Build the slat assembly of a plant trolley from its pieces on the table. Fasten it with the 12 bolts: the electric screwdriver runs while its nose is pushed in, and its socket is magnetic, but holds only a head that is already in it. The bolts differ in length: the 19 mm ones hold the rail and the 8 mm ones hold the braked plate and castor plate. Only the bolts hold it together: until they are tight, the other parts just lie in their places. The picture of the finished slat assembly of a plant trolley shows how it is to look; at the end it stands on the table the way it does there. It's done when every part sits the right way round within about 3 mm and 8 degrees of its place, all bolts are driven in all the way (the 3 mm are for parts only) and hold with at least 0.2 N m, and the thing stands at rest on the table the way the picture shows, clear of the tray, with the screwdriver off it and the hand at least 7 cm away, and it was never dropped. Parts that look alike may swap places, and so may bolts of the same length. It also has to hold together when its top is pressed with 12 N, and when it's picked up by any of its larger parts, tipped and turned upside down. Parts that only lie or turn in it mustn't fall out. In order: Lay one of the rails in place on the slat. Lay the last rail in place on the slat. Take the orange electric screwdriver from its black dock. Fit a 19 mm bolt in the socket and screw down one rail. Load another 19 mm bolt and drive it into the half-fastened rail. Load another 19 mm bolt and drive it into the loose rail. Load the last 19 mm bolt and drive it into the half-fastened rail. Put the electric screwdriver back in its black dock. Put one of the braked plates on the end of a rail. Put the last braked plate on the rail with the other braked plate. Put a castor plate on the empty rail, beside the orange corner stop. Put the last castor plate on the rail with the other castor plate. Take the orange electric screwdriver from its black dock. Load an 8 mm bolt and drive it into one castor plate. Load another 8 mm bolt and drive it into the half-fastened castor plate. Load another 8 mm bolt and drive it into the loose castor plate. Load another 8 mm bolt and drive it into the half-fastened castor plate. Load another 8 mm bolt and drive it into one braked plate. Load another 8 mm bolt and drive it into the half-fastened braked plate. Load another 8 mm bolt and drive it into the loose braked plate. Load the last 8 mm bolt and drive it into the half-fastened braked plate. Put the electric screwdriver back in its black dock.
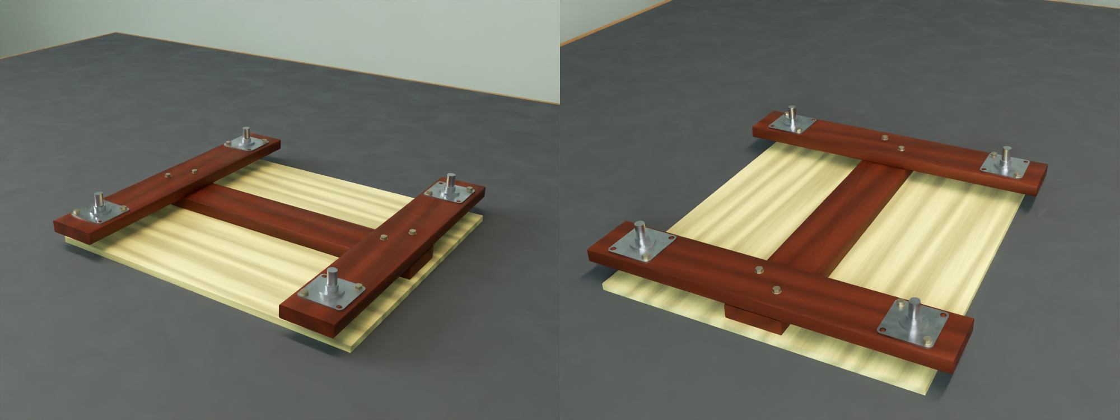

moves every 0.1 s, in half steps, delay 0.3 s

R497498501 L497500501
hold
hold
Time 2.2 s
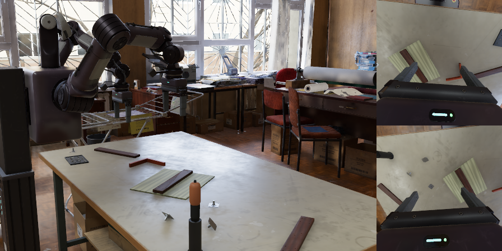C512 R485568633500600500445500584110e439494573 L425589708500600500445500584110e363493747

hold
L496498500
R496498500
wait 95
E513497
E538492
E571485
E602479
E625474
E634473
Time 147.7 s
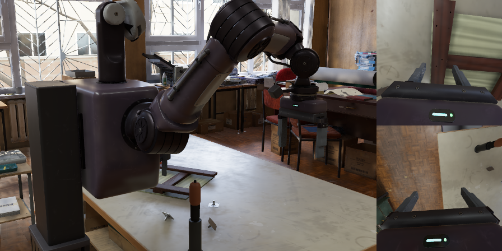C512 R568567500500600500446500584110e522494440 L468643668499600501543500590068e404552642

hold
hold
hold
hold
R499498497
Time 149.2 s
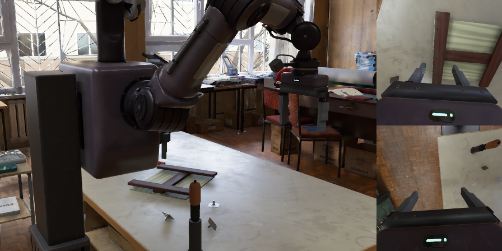C512 R568551500500600500446500584110e521480440 L468623668498600501543500590068e403535642

R499486497e513472499 L499486497
Le504498500
Re503500502
Le502506501
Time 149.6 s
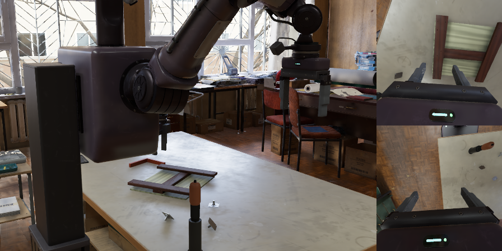C512 R568542500500600500446500584110e521470440 L468615668498600501543500590068e404526642

Re505494503
L497498498e504504500
hold
hold
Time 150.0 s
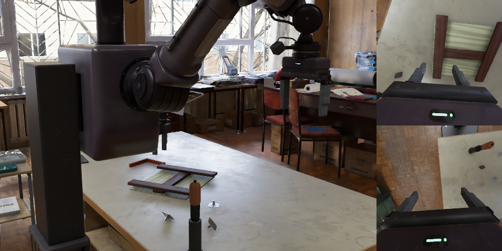C512 R568543500500600500446500584110e521470440 L468616668498600501543500590068e404525642

hold
hold
hold
R499500494
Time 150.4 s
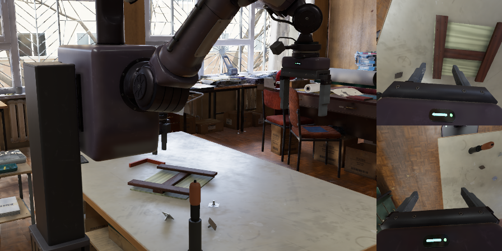C512 R568542500500600500446500584110e521470440 L468615668498600501543500590068e404526642

R501500491503502499500
R501500487
R503500481504504500500
R505500477507506500500e493508481
R505502474508508498500
R502504471510508499500e490514472
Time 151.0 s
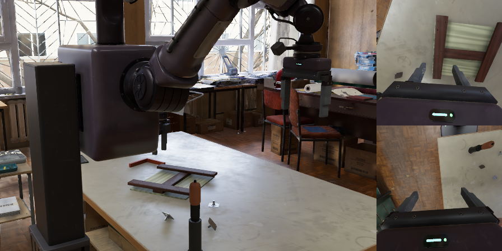C512 R568543498500600502447499585110e521471438 L468615668498600501543500590068e404526642

R503508469511508502500
R503512469513508501500e488526466
R502516471513506501500
R497518475515506503500e492536461
